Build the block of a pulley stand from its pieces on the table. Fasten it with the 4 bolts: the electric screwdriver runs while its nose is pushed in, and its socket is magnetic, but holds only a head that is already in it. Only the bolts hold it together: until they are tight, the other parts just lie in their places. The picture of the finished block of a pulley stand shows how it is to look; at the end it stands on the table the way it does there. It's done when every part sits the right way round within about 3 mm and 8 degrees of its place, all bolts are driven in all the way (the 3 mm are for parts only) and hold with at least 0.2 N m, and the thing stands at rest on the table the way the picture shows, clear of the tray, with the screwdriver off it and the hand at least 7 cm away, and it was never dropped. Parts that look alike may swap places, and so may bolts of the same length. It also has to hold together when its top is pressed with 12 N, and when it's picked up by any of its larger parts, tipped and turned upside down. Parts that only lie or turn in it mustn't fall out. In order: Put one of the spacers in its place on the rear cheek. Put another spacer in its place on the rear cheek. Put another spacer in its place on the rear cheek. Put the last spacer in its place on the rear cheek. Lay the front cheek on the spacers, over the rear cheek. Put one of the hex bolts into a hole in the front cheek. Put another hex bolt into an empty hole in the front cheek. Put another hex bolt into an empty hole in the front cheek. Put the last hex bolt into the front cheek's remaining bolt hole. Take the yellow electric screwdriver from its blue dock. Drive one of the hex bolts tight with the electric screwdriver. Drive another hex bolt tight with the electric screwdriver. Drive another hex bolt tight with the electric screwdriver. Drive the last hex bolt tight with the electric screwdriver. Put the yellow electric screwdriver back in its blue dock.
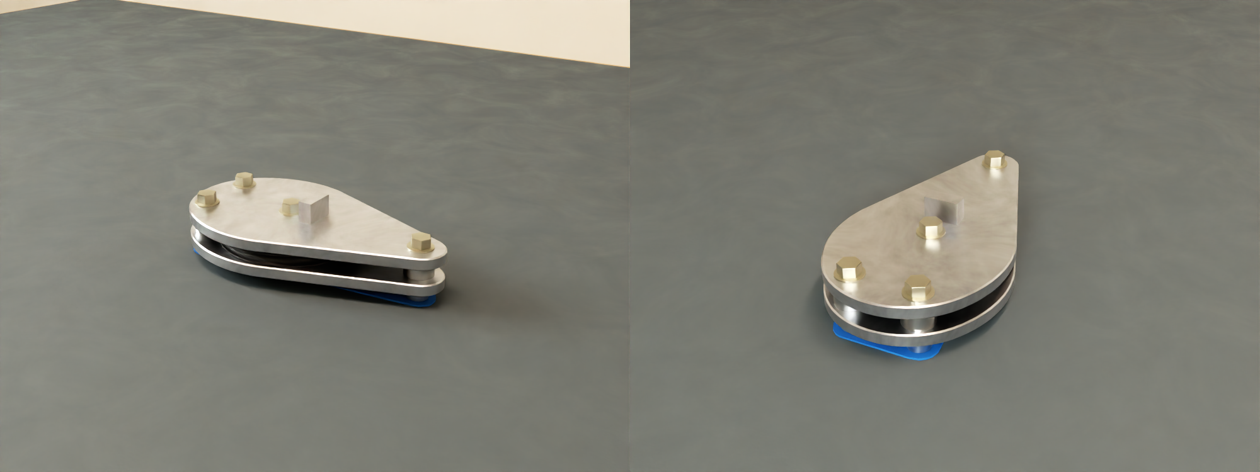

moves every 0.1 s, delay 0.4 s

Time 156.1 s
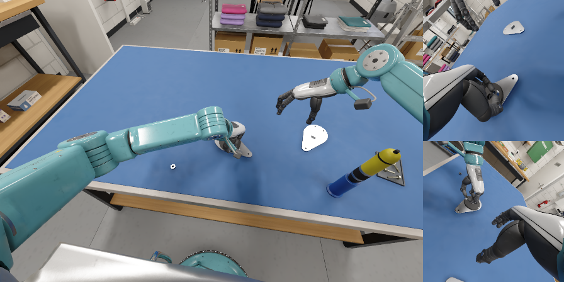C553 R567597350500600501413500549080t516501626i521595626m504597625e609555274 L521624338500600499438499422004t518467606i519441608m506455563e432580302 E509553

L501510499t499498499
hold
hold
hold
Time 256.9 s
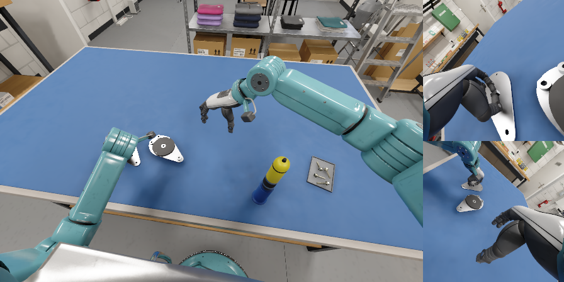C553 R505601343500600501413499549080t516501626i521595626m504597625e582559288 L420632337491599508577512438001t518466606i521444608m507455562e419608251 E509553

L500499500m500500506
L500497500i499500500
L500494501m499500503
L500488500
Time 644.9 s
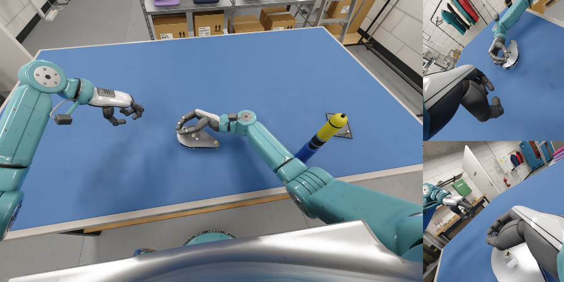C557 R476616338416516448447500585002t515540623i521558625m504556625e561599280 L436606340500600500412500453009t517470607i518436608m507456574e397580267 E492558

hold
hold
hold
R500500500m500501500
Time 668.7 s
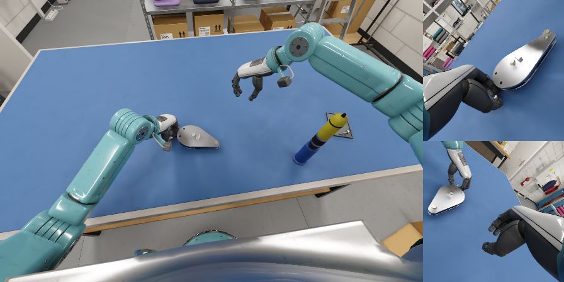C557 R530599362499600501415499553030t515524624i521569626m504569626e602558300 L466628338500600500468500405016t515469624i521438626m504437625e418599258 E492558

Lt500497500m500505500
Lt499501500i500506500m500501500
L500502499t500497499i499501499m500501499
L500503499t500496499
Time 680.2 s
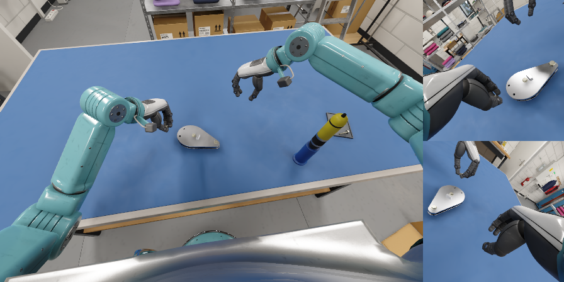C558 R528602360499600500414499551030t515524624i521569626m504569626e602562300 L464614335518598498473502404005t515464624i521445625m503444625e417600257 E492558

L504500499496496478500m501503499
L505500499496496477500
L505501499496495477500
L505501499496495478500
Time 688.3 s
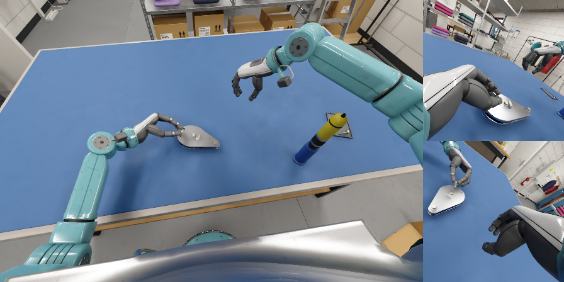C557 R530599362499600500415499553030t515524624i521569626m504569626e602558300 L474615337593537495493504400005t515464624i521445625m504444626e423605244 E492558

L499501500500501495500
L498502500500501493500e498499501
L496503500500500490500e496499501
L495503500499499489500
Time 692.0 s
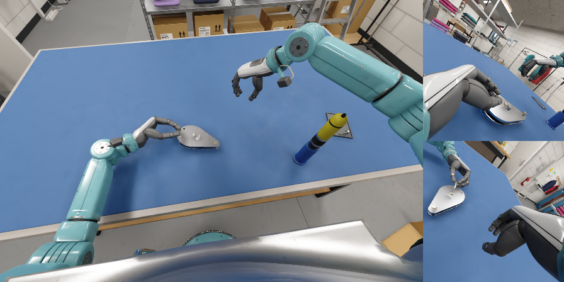C557 R530599362499600500415499553030t515524624i521569626m504569626e602558300 L472616338598518495494503400005t516464624i521445625m504444626e425605245 E492558

L500505500
L499505500
L500504500
hold
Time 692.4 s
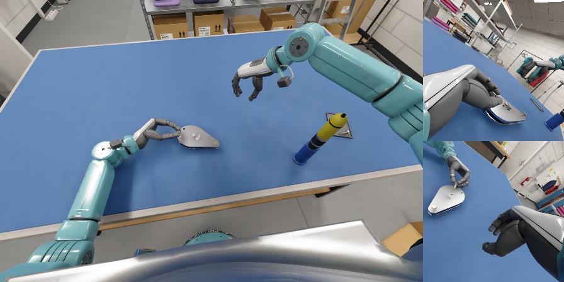C557 R530599362499600501415499553030t515524624i521569626m504569626e602558300 L472617338599513495494504400005t516464624i521445625m504444626e425605245 E492558

hold
hold
hold
hold
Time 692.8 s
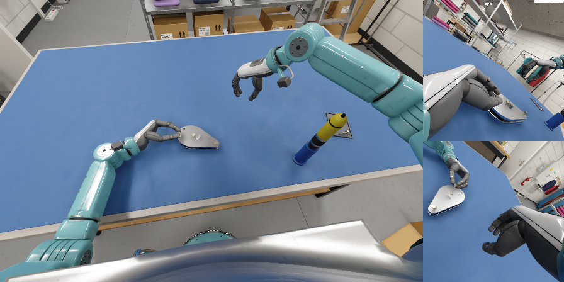C557 R530599362499600500415499553030t515524624i521569626m504569626e602558300 L472619338599513495494504400005t516464624i521445625m504444626e424605246 E492558

Lt500498500i500501500m500501500
Lt500501500i500499500m500499500
hold
Lt500502500i500498500m500498500
Lt500502500i500497500m500498500
Lt500504500i500496500m500496500
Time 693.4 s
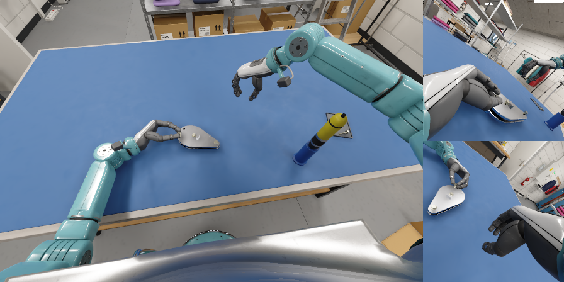C557 R530599362499600500415499553030t515524624i521569626m504569626e602558300 L472619338599513495494504400005t516464625i521445626m504444626e424605246 E492558

Lt500504500i500494500m500494500
Lt500502500
hold
Lt500499500i499500500m500501499
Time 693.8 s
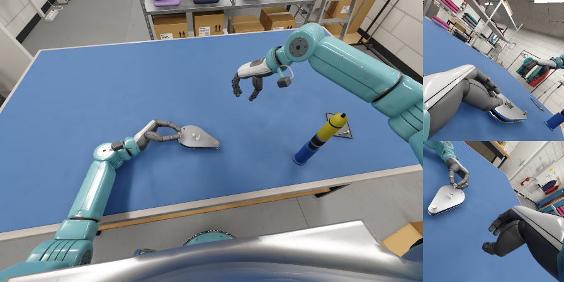C557 R530599362499600500415499553030t515524624i521569626m504569626e602558300 L472619338599513495494504400010t515467625i521442626m504442626e424605246 E492558

Lt500505500i500495500m500496499
Lt500506500i500494500m500494500
Lm500494500
hold
Li500499500
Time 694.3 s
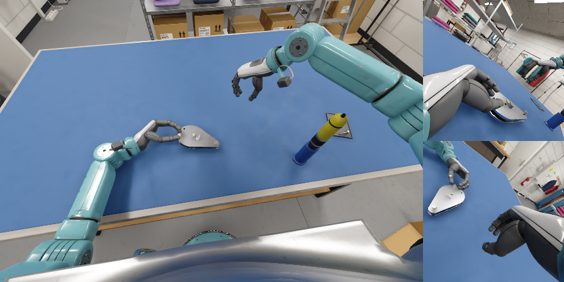C557 R530599362499600500415499553030t515524624i521569626m504569626e602558300 L472619338599513495494504400018t515469625i521437626m504437626e424605246 E492558

hold
L498496500
L495490500
L494487501
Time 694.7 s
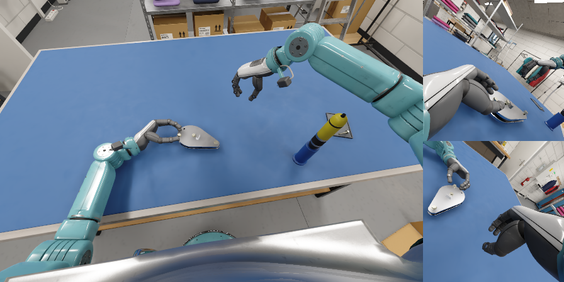C557 R530599362499600500415499553030t515524624i521569626m504569626e602558300 L472619338599513495494504400029t515475625i521431626m504431625e424605246 E492558

L494486501
L495489501
L497495500
hold
hold
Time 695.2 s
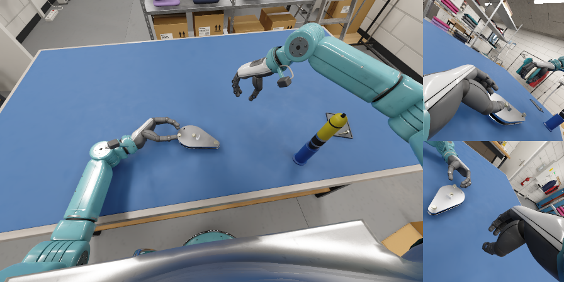C557 R530599362499600501415499553030t515524624i521569626m504569626e602558300 L470616338599513495494504400030t515475625i521431626m504430625e422604245 E492558

hold
hold
hold
hold
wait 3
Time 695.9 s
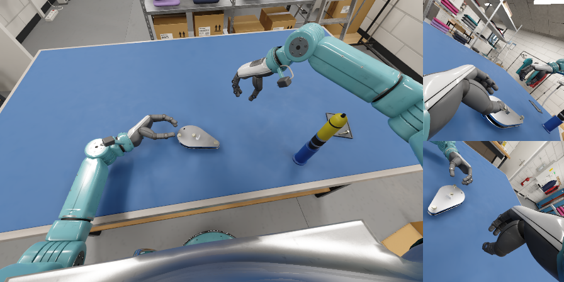C557 R530599362499600500415499553030t515524624i521569626m504569626e602558300 L469613338599513495494504400030t515475625i521431626m504430625e421604245 E492558

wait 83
R500498500
R500493500
R501485500
R501474500
R501467501
R500464501
R499469500
R499477500
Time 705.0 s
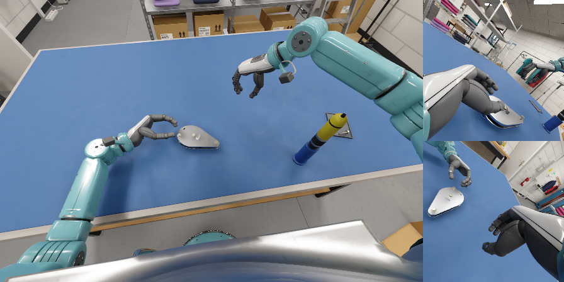C557 R530595362499600500415499553030t515524624i521569626m504569626e602557301 L469613338599513495494504400030t515475625i521431626m504430625e421604245 E492558

R500487500e500491503
R500495500
hold
hold
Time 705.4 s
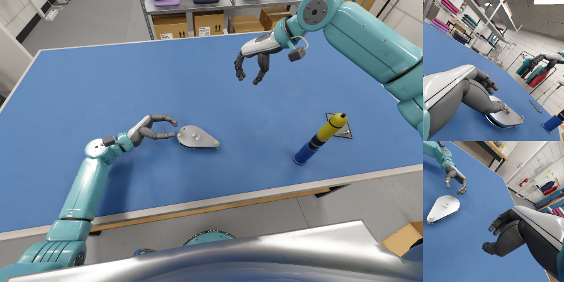C557 R530582362499600501415499553030t515524624i521569626m504569626e602551303 L469613338599513495494504400030t515475625i521431626m504430625e421604245 E492558

hold
R500500500
B496500500
B485500500
B472499500
R501498497500500500500 B466499500
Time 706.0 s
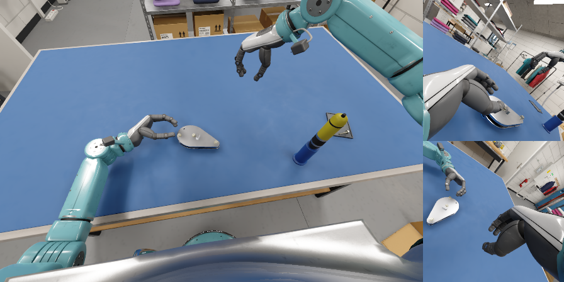C557 R530579362499600501415499553030t515524624i521569626m504569626e602549303 L469613338599513495494504400030t515475625i521431626m504430625e421604245 E492558

B471500500
B485500500
hold
hold
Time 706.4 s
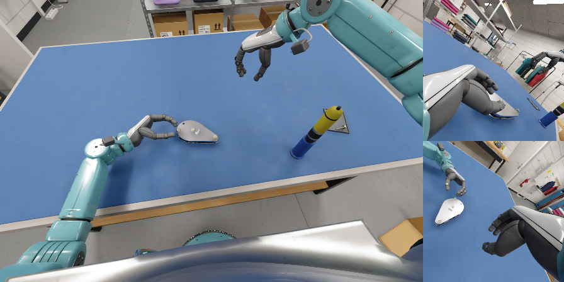C558 R528579357499600500414499551030t515524624i521569626m504569626e601549301 L467613331599513496496504400030t515475625i521431626m504430625e421604240 E492558

hold
hold
hold
hold
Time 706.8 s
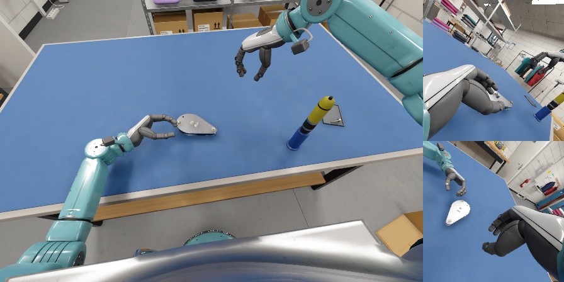C558 R529578359499600500415499552030t515524624i521569626m504569626e601548300 L467612334599513496495504400030t515475625i521431626m504430625e420603241 E492558

hold
hold
hold
hold
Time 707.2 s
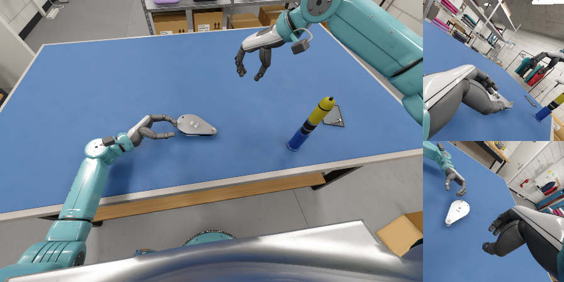C558 R529578358499600500415499552030t515524624i521569626m504569626e601548300 L467612334599513496495504400030t515475625i521431626m504430625e420603240 E492558

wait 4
Ri500501500
Rt500494502i500508502m500504501
Rt500481502i501521502m500516502
Rt500472500i502527500m501528501
Rt500471497i502524497m502526500
Ri501516497m502521498
hold
hold
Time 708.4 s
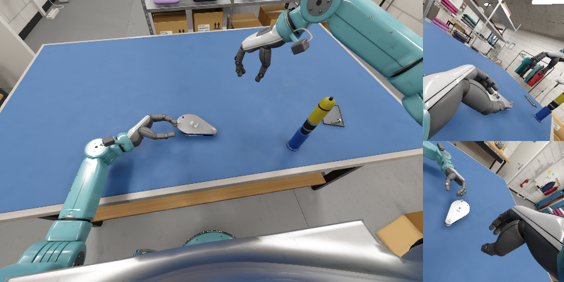C558 R529578358499600500415499552045t515517626i522579628m504575627e601548300 L467612334599513496495504400030t515475625i521431626m504430625e420603240 E492558

hold
hold
hold
hold
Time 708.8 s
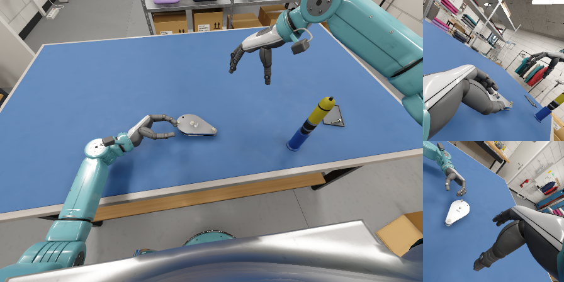C558 R529578358499600500415499552096t515489623i523605625m506604626e601548300 L467612334599513496495504400030t515475625i521431626m504430625e420603240 E492558

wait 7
R502501502500501501500t500504501i500496501m500496499 L500497500
R506503505499502502500t500508502i500495501m500498500 L500491500
R515507511497505505500t500515503i500492502m500495500 L499486501
R524511519496508508500t501525503i500488502m500490501 L497484502501501502500
R531515524495510510500t501521502m500490501 L493486503504504506500
R535518525495511511500t501524499i500488501m500488500 L489490505507508512500
R537519522496511511500t500512498i500493500m500494500 L485494508510511517500
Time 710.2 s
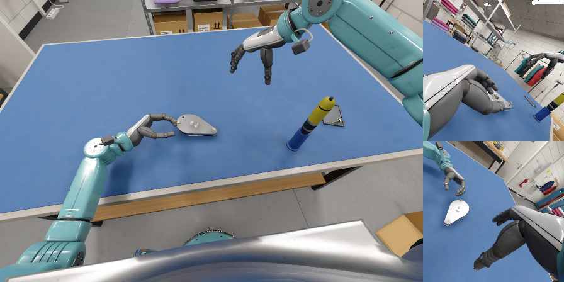C558 R530578359498600500415499553095t515492624i523602625m506603625e601548300 L467611334599513495495504400030t515475625i521431626m504430625e420603240 E492558

R539519517498510510500t500513496i500491499m500492499 L482496511512512520500
R540519512499509508500t501517493i499481496m500482497 L481496511513513521500
R540519509500508507500t501519492i499481496m500481496 L481497510513514522500
R540519505501508506500t501513495i500485497m500484497 L481497510513514522500
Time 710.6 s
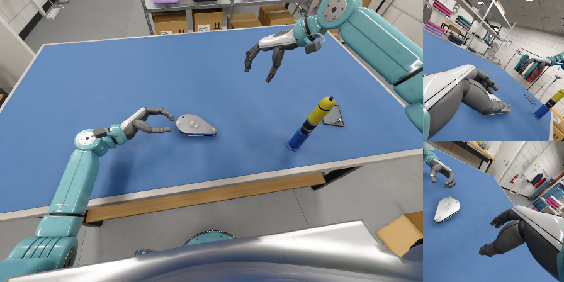C558 R541584368484599494424492564057t516518627i523589627m506592626e604552297 L465605335597522491489508401030t515475625i521431626m504430625e415600244 E492558

R540520500502508504500t501511496i500489498m500488498 L482497509513514522500
R540519497502507503500t500504500i500494499m500493500e517503481 L483497509512514522500
R541518494502507502500t500507498i499493498m500493499 L482498509512514522500
R542518492503507501500t500508498i499493499m500493499 L482498509513513522500
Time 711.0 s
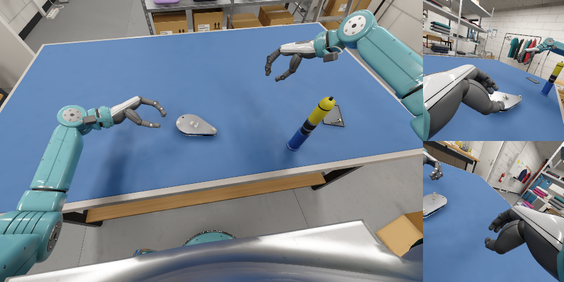C558 R555591373472596494433485573024t516536621i523572625m506577624e608556292 L458605338586548482470518406030t515475625i521431626m504430625e408592255 E492558

R545518489503507499500 L483498508513513522500
R547518486502507497500t500503500m500497500 L484498508513514522500
R548518486501507495500t499481507i502505502m500505504 L483498509513514522500
R548517485501507494500 L483498509513513521500
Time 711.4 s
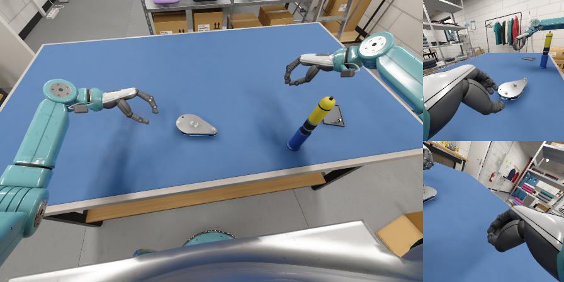C558 R573603376466594500443479580000t517548618i522559622m506562622e615562288 L448609345558578479443521420030t515475625i521431626m504430625e404587267 E492558

R548515484500507492500 L484498507512513520500
R548512484498507490500 L487499505509510516500
R549511485496508488500 L491499503506507511500
R546509487494509487500 L496499502504504506500
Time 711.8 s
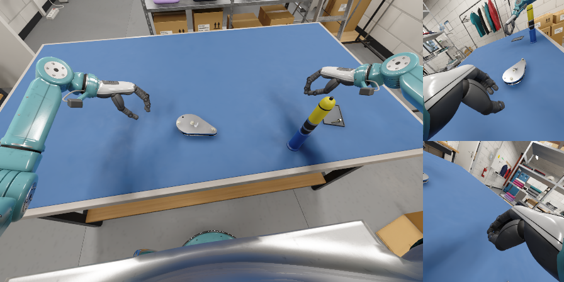C558 R593611371469595507451478584000t516546620i523558624m506558623e621562279 L440609348527595487424513437030t515475625i521431626m504430625e402579272 E492558

R543508488494508487500
R535506491495506489500
R523504494496504493500
R512502497498503496500
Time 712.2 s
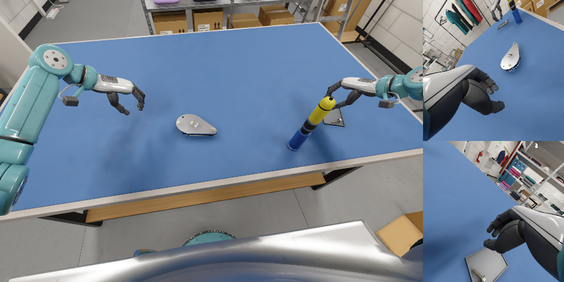C558 R614616365483598508458486589016t515531624i524563625m506563625e626558272 L433609351503600499413502450030t515475625i521431626m504430625e400576274 E492558

R505501498
hold
hold
hold
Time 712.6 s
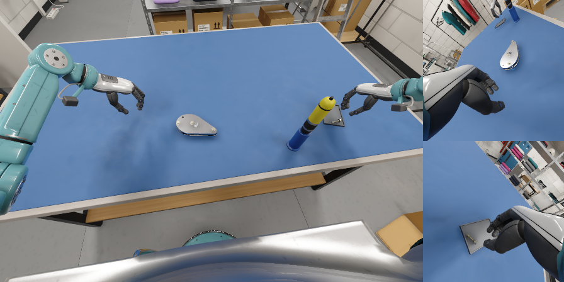C558 R629619361498600501465498594016t516531625i524563625m506563625e628555270 L433609351501600500413501451030t515475625i521431626m504430625e400575274 E492558

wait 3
R499501500
R497505499
R494510498500501500500e500498500
R491515498500503500500
R490518497500503499500
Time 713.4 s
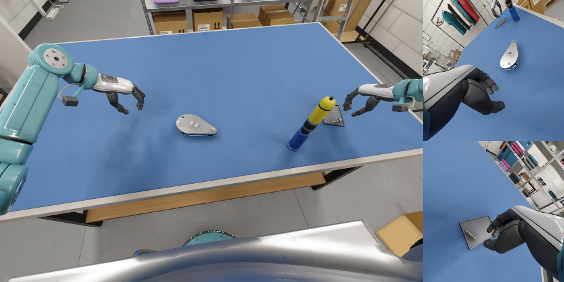C558 R630619360500600501466499594016t516531625i524563625m506563625e628555270 L433609351501600500413501451030t515475625i521431626m504430625e400575274 E492558

R492519497
R496513499500501500500 L500500500
R499510499
R500508500
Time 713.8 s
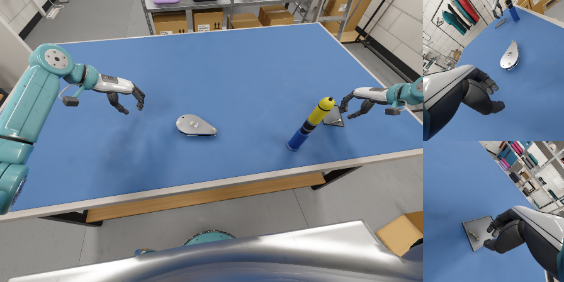C558 R628619356500600501469499595016t516531625i524563625m506563625e628551266 L433605349501600500412501452030t515475625i521431626m504430625e400571272 E492558

R500505500
R500502500
hold
hold
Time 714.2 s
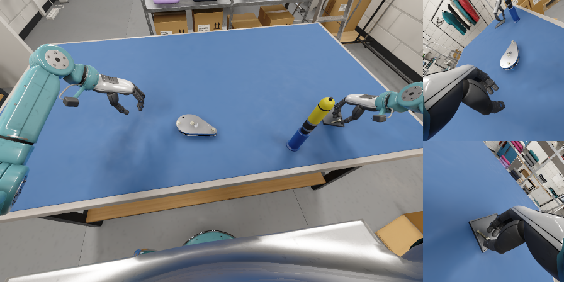C558 R626625355500600500470500596016t516531625i524563625m506563625e627554266 L433606349501600500412501452030t515475625i521431626m504430625e400572272 E492558

Rt499499500
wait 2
R500500501t500502500i500498500m500498500
Rt500504500i500496500m500495500
Rt500505500i500495500
Rt500503500i499499500m500499500
R500500500t500504499i499498499m500499499
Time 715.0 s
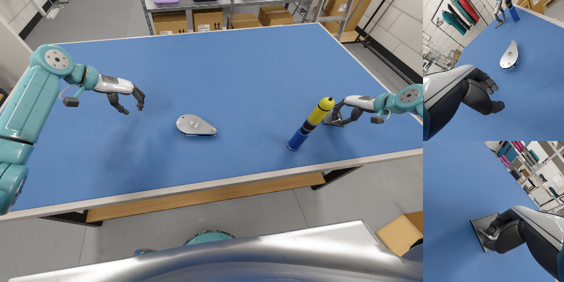C558 R626627355500600500470500596016t515531624i524563625m506563625e627554267 L433606349501600500412501452030t515475625i521431626m504430625e400572272 E492558

Rt500504499
Rm500498500
Ri500498500
Rm500499500
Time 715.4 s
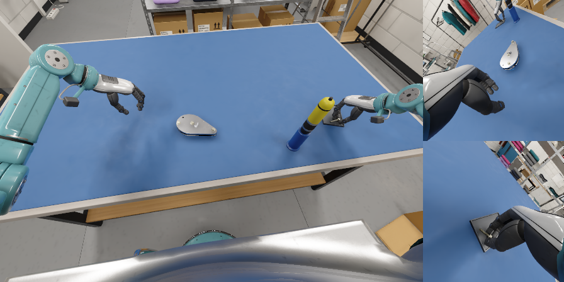C558 R626627355500600500470500596009t515535624i524559625m506559625e627554267 L433605349501600500412501452030t515475625i521431626m504430625e400572272 E492558

hold
R500501500i500497499m500499499
R501502500t501503499
hold
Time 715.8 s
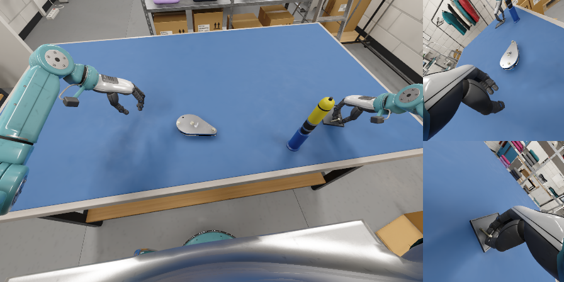C558 R626627355500600501470500596007t515536624i524559625m506557625e627554267 L433605349501600500412501452030t515475625i521431626m504430625e400572272 E492558

R500502499
hold
hold
R500502500
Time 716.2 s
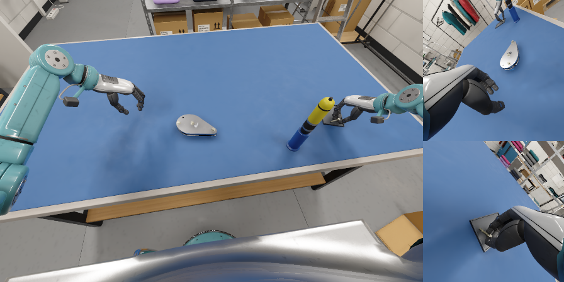C558 R626627356500600501470500596006t515536624i524558625m506557624e627555267 L433605349501600500412501452030t515475625i521431626m504430625e400572272 E492558

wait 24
Rt502503499
hold
hold
hold
hold
hold
hold
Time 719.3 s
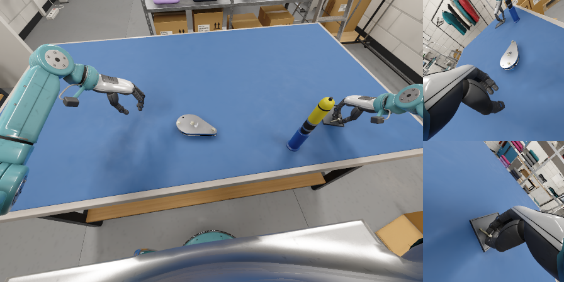C558 R626627355500600501470499596006t515537624i524558625m506557624e627555267 L433605349501600500412501452030t515475625i521431626m504430625e400572272 E492558

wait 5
Rt501502500
hold
hold
Ri499497499
hold
hold
hold
hold
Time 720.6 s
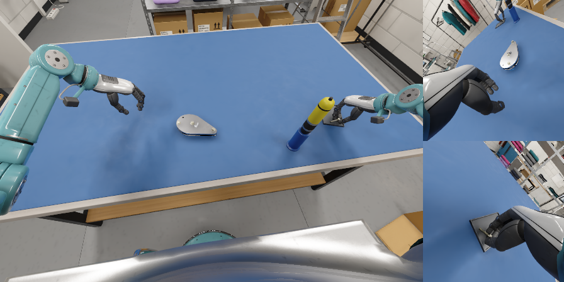C558 R626627356500600501470499596006t515537624i524558625m506557624e627555267 L433605349501600500412501452030t515475625i521431626m504430625e400572272 E492558

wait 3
R500501499
R500500499
hold
R501499500
R500497500t501503499
